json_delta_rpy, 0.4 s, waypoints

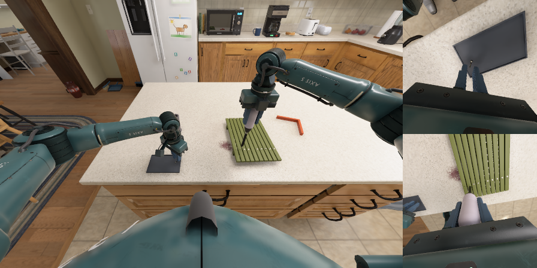R 515 -190 217, 1 0 -100, 4 -100 0, 33. L 472 113 36, 0 0 -100, 60 80 0, 14. Base. Head 0 45. Camera 111 0 546, 71 0 -71, 0 -100 0

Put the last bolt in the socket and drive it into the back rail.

{"right": {"position": {"x": 0.2, "y": 3.6, "z": -9.8}, "grip": 0.00}, "left": {"position": {"x": -0.2, "y": 0.1, "z": 0.1}}, "base": {"forward": 0.1, "left": 0.0, "turn_left": 0.0}, "head": {"pan": -0.1, "tilt": 0.0}}
